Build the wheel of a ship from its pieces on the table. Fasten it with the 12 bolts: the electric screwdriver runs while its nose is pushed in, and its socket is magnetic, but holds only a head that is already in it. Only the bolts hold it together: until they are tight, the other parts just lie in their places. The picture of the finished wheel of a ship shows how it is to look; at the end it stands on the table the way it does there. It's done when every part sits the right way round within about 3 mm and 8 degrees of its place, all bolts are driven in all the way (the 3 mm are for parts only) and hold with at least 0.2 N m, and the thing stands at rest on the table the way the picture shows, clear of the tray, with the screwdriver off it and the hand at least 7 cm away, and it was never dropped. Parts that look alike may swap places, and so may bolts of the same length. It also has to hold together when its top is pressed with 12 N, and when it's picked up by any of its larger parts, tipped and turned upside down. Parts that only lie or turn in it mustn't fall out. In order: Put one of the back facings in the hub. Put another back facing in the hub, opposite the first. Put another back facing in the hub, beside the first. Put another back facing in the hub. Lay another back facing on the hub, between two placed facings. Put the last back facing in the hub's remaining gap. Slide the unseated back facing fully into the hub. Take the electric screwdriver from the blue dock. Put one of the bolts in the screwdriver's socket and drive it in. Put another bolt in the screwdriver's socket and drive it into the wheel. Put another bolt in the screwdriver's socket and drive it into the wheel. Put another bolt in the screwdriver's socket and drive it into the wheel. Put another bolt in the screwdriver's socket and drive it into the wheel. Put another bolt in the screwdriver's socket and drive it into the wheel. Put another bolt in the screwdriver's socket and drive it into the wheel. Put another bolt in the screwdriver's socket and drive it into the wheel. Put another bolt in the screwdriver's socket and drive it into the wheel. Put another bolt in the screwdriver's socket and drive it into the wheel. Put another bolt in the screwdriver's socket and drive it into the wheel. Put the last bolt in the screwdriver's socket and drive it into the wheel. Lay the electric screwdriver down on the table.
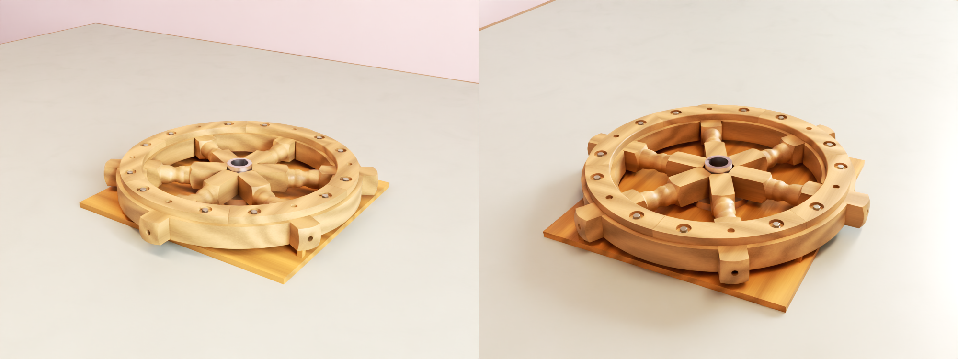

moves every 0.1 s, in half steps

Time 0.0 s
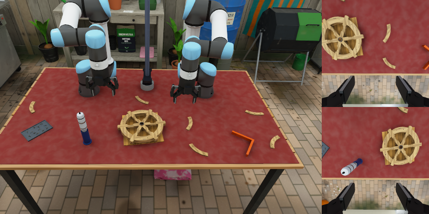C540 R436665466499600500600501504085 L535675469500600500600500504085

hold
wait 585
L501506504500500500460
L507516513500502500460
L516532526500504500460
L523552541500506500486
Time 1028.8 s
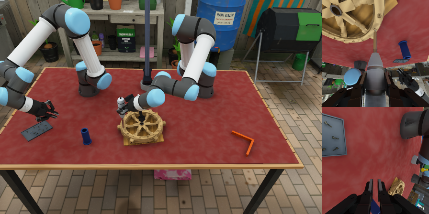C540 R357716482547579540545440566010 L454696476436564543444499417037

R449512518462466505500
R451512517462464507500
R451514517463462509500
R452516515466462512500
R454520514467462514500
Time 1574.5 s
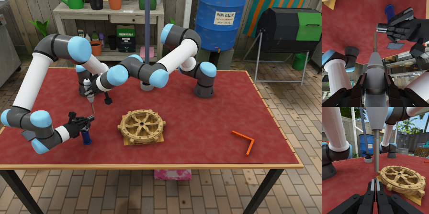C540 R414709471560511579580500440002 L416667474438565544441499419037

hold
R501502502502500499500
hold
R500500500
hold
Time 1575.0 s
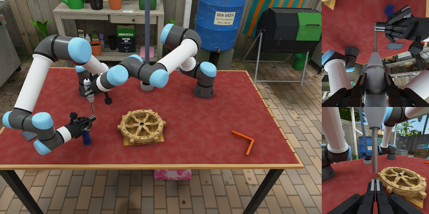C540 R415710472560509579579500439002 L416667474438565544441499419037

hold
hold
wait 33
L500498500500498500500
L500500500499492498500
L500500500499482496500
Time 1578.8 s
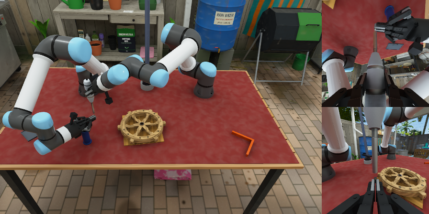C540 R415710472560509579579500439002 L416667474437566541445499417037

L500500500496472495500
L501498497496462495500
L499496498497454499500
L500496500499454503500
L501498502500460506500
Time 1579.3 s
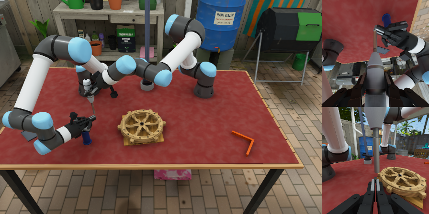C540 R415709472560509579579500439002 L416667474427567515478499402037

L502498499500470506500
L500498500502482506500
L501498502501490504500
hold
hold
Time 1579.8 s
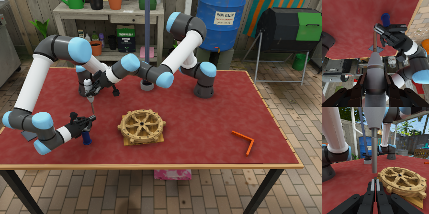C540 R415710472560509579579500439002 L416667474424564506491499400037

hold
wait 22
L501502497
L503508497
L504512499
L502508499
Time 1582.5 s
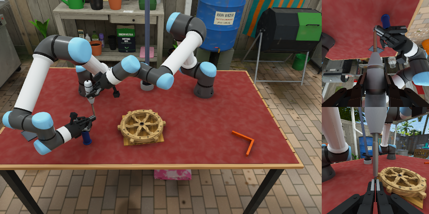C540 R415710472560509579579500439002 L416669474424564506491499400037

L502506499
L500504500
L500504500
L500502500
L500502500
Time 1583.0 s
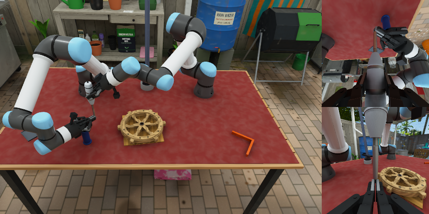C540 R415710471560510579579500439002 L416671474424564507491499400037

L500502500
L500502500500494500500
L502502499500486500500
L500500500500480500500
L500500500499476498500
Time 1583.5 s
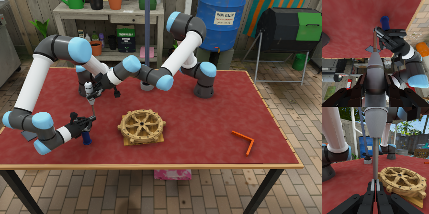C540 R415710472560510579579500439002 L416671474423564498502500400037

L500500500497472499500
L499502498500472500500
L499500498500480500500
hold
R500498500 L500500500
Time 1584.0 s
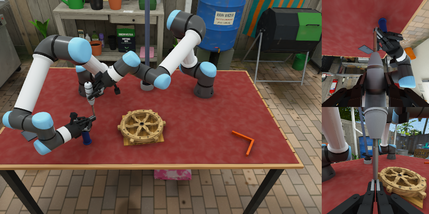C540 R415710471560510579579500439002 L416671473425564485519499402037

hold
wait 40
R500500500500500500514
R500500500500500500504
R494500496 L501494502
R484500485499500498500 L506482506
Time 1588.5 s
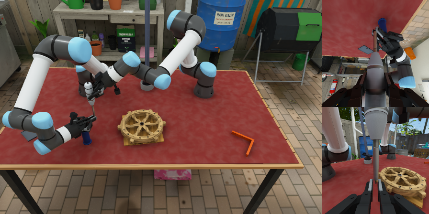C540 R414710471560510579579500439010 L416671473425565485519499402037

R467502478493500498500 L519480519499502498500
R443504478482500498500 L542494536498508494500
R423506487471498497500 L562510550499516490500
R415508499459498498500 L574518559500524487500
R412510510451496498500 L580522563501530485500
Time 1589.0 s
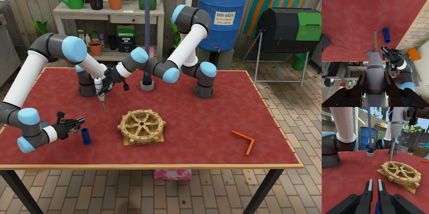C540 R398711467560524576580485441010 L429672484428569492508497400037

R411512517448494502500 L582524564501532485500
R413514518446492504500 L580526565502534489500
R414512520447490506500 L578528564504534492500
R412510521446488511500 L576532564504536494500
R412510521448488514500 L573532561506536498500
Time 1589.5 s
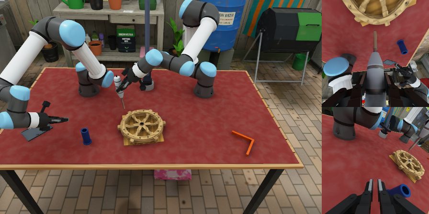C540 R374714472555559560584463460010 L450680501434574513477498403037

R412512521449488518500 L570534560507536502500
R413516523450486522500 L566538555506534506500
R413520523452486526500 L558542545508532510500
R414528520452486528500 L544546535508528510500
R418536519456484531500 L530544523506522511500
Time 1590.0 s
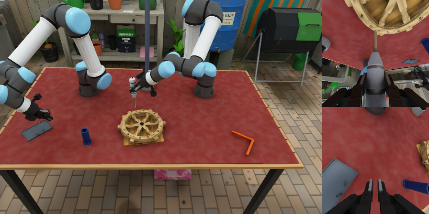C540 R349720477536588532593466487010 L466691515436568536450499413037

R424546519460484536500 L515534514505514507500
R436554516463486539500 L508522506503508503500
R455560512467488537500 L503508501501504502500
R473554508475490532500
R488540502485494524500
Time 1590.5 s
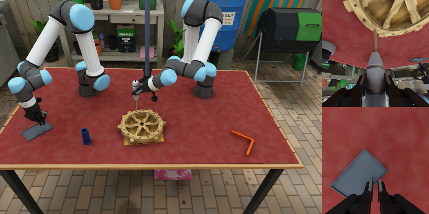C540 R334734481506600505600494505010 L469696517436565542444499417037

R496526499491496516500
R500514500
hold
hold
hold
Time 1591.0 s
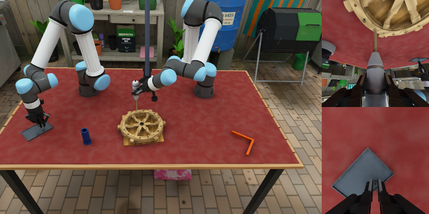C540 R334737481499600501600501507010 L469696517436565542444499417037

hold
hold
hold
hold
hold
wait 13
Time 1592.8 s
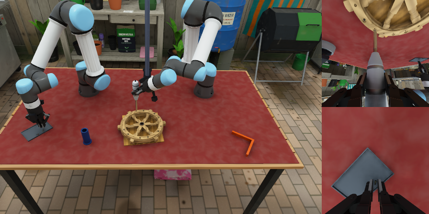C540 R334737481499600501600501507010 L469696517436565542444499417037

hold
hold
hold
hold
hold
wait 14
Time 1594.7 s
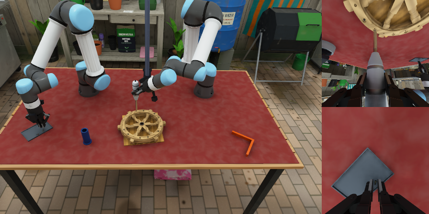C540 R334737481499600501600501507010 L469696517436565542444499417037

hold
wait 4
R500504500499500498500 L500500500
R499514498501502496500 L500504500
R501522497500502494500 L500506500
R502520499 L500504500
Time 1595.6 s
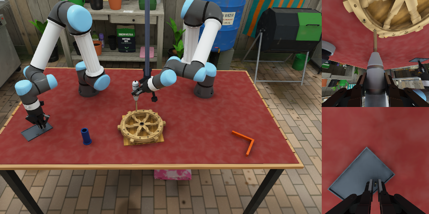C540 R334740481502600501600498506010 L469697517436565542444499417037

R501514502 L501502502
R500510500 L501502502
L500502500
R502504499 L500502500
R500504500
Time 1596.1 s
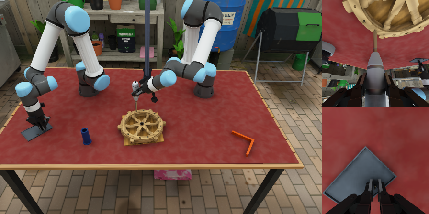C540 R334742481502600501600498506010 L468698517436565542444499417037

R500502500 L503502501
hold
L502506499
hold
hold
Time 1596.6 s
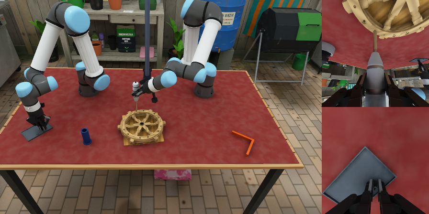C540 R334742481502600501600498506010 L469699517436564542444498417037

L501504502
hold
hold
hold
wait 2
R500502500500500500490
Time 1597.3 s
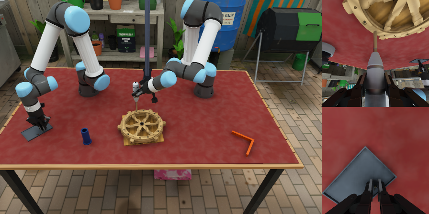C540 R334742481502600501600498506010 L469699517436565542444499417037

L500500500
L499504498
L499508498
L500508500
L500510500
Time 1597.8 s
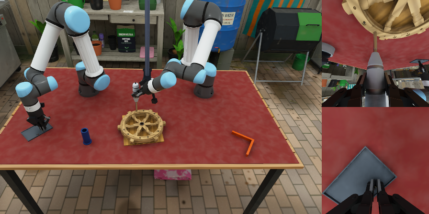C540 R334742481502600501600498506006 L469700517436564542444499417037

hold
hold
hold
R500496500 L500506500
R502490499
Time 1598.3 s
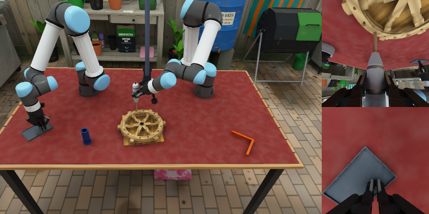C540 R334742481502600501600498506006 L469701517436564542444499417037

R500488500500506500500
R500490500502516499500 L500506500
R499492503502526499500
R498492505501534502500
R496496506501538502500 L500506500
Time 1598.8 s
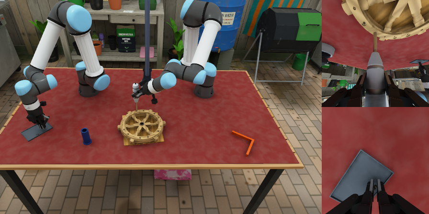C540 R334740481502600501599498487006 L469701517436564542444499417037

R496502506502538499500
R498508505502530499500
R499508503500520500500 L501506502
R500510500500512500500
R502512499
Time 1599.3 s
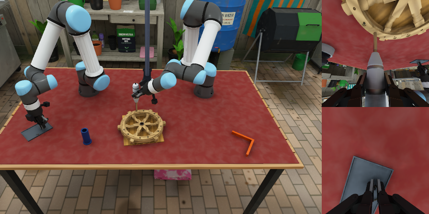C540 R333741482502600501593498464006 L469701517436564542444499417037

R500510500
R500504500500500500514
R500500500500500500504
hold
hold
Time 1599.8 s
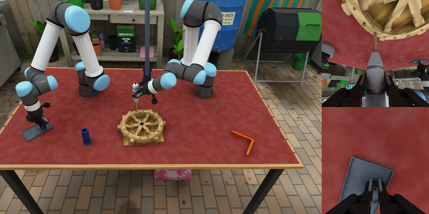C540 R333742482502600501593498463010 L469701517436564542444499417037

L500506500
R500494500
R499484498
R496480495501502502500
R495482493501506502500 L500506500
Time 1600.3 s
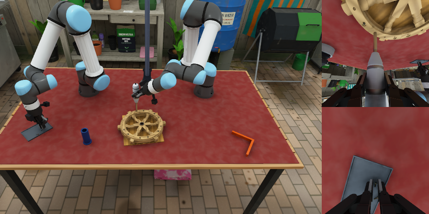C540 R333740482502600501593499463010 L469701517436564542444499417037

R494486489499510503500
R492490484499514503500
R491494482501514502500
R494498483501510502500 L500506500
R497500491
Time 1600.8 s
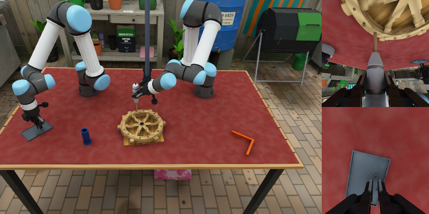C540 R331737478500600501588501453010 L469702517436564542444499417037

hold
hold
hold
hold
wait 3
L500502500
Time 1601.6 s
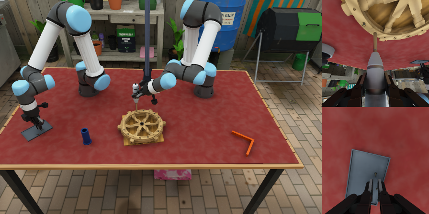C540 R331737477499600501588501453010 L469702517436564542444499417037

L500498500
L500498500498496501500
L500498500498492501500
L500496500
L500496500498496501500
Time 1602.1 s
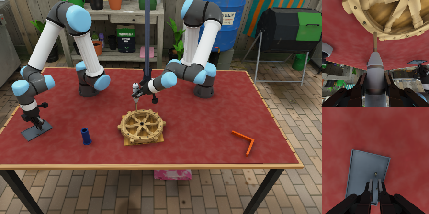C540 R331737477500600501588501453010 L469701517435565540447499415037

L500494500500496500500
L500492500500494500500
L500492500
hold
hold
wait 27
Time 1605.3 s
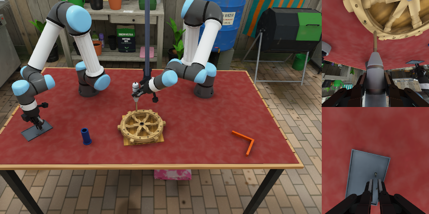C540 R331737477499600501588501453010 L468700517434565537450499413037

R500504500
R501516497501502502500
R501522497
R502520499
R501512502
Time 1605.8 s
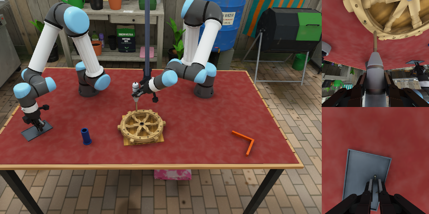C540 R331741477499600501588502452010 L468700517434565537450499413037

R501508502
hold
R500504500
R500502500500500500503
hold
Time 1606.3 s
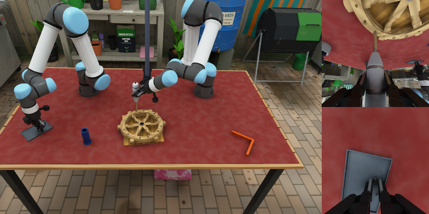C540 R331742477499600501588502452014 L468700517434565537450499413037

R500500500500500500496
hold
hold
hold
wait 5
R503500503
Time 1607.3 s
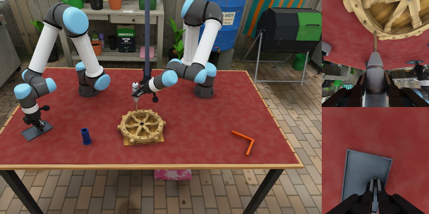C540 R331742477499600501588502452007 L468700517434565537450499413037

R504500505499500498500
hold
R501500502
hold
hold
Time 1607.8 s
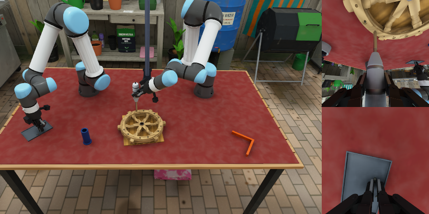C540 R332742478500600501588501452007 L468700517434565537450499413037

hold
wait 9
R500500500500500500494 L500492500
L502478499
L496460495
L486446486
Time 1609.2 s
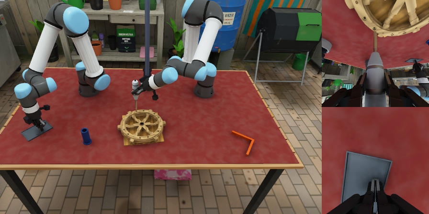C540 R332742478500600501588501452002 L468694517433565537450499413037

L470440475500502500500
L454440459
L442444451500504500500
L435446449501504502500
R500496500 L433452448501504502500
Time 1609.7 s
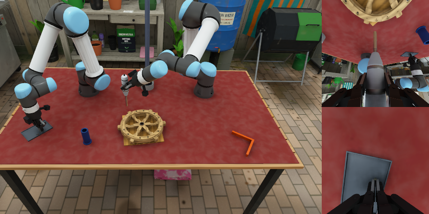C540 R332742478499600501588501452002 L454679505435565539447499415037

R500488500 L432456446
R500482500 L431460444501502502500
R500480500 L431464444499504503500
R498480501 L429468445
R498480501 L430468442501502502500
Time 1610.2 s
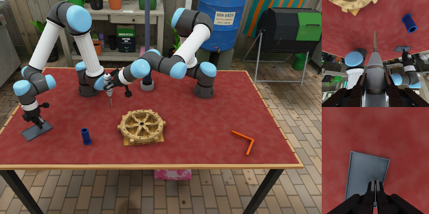C540 R332737478499600501588501452002 L434669490437565542444499417037

R497480499 L430470442501504502500
R499480498 L434472445
R500476500 L438478452501502502500
R502464499501500497500 L447492459501502502500
R510452499504500492500 L461506469499502503500
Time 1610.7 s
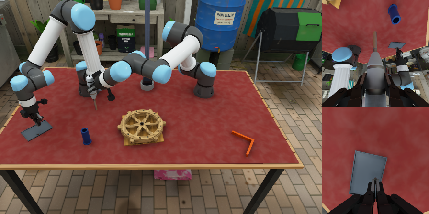C540 R332730478501600501588500452002 L418664476438565544441499419037

R526442495510498486500 L480514480499502503500
R542442492517496477500 L492514490
R560450489522496471500 L497508497
R571460490527496467500
R576468488528496467500
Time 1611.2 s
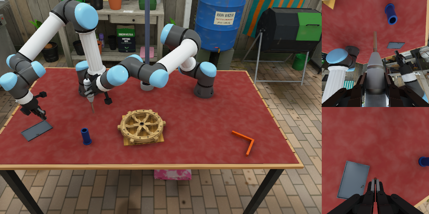C540 R346716476522596519588489454002 L416667474438564544441499419037

R578476485530498466500
R579482484531498468500
R578486485531498468500
R578488485534500469500
R580490486537500472500
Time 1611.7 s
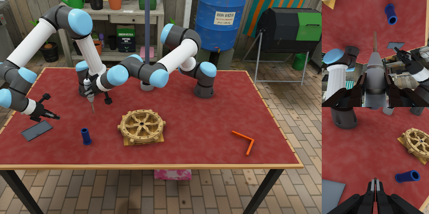C540 R368711472545577545585480451002 L416667474438565544441499419037

R582494486536500475500
R582496486536502476500
R581498484539502478500
R584498485539502480500
R581500488540500481500
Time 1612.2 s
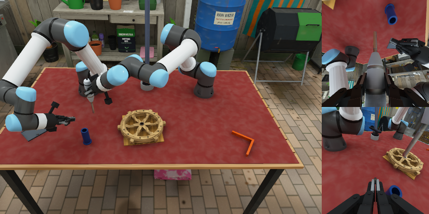C540 R390710468557549567581483444002 L416667475438565544441499419037

R580498491541500483500
R581500495543502485500
R581498501542502487500
R575500507539502490500
R562500514531502493500
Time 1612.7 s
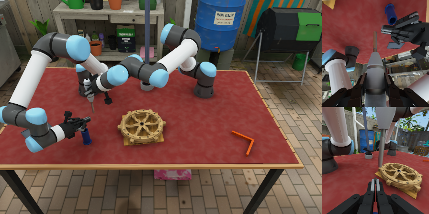C540 R410709469560516578580496440002 L416667474438565544441499419037

R542504517522502496500
R524504515512500498500
hold
hold
hold
hold
